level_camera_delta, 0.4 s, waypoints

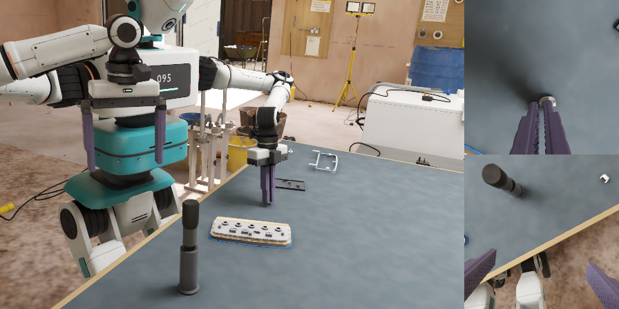R -202 302 796, 0 100 0, -89 0 -46, 128. L 147 543 1170, 9 99 -11, 79 0 61, 8. Base. Camera 566, 2 33 95, 100 -6 0

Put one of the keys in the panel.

R500500500500498500500 L500500500501500501492
